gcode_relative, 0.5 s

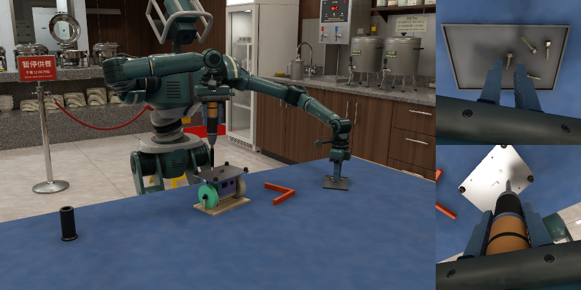R 424 -57 304, 0 0 -100, -26 -97 0, 37. L 477 487 29, -1 0 -100, -51 86 0, 16. Base. Camera 1632 -723 590, -84 48 -26, 50 87 -1

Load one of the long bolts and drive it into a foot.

T1 G91 G1 X0.5 Y-0.2 Z-12.1 A0.0 B0.0 C0.0 S31.1
T2 G91 G1 X0.3 Y0.2 Z-13.4 A0.1 B-0.3 C0.0 S10.3
